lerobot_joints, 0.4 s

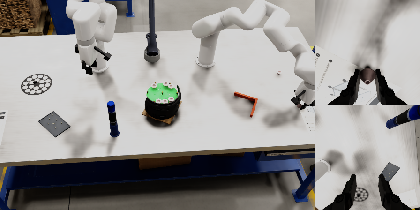R joints -29 -29 24 128 12 79 -80, 409 -317 309, 1 1 -100, 94 -34 0, 44. L joints -27 45 -27 92 25 49 -126, 463 784 25, 0 0 -100, -89 -46 0, 31. Camera 1558 -116 1337, -65 7 -75, 8 100 2
{"right_j1.pos": -28.8, "right_j2.pos": -28.6, "right_j3.pos": 24.3, "right_j4.pos": 128.0, "right_j5.pos": 12.0, "right_j6.pos": 78.5, "right_j7.pos": -79.6, "right_grip.pos": 49, "left_j1.pos": -26.5, "left_j2.pos": 44.8, "left_j3.pos": -26.9, "left_j4.pos": 92.3, "left_j5.pos": 24.9, "left_j6.pos": 49.1, "left_j7.pos": -125.8, "left_grip.pos": 35}

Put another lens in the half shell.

{"right_j1.pos": -26.6, "right_j2.pos": -24.4, "right_j3.pos": 21.0, "right_j4.pos": 125.1, "right_j5.pos": 21.6, "right_j6.pos": 80.3, "right_j7.pos": -80.8, "right_grip.pos": 49, "left_j1.pos": -26.1, "left_j2.pos": 41.8, "left_j3.pos": -27.4, "left_j4.pos": 92.7, "left_j5.pos": 23.9, "left_j6.pos": 51.6, "left_j7.pos": -125.2, "left_grip.pos": 16}
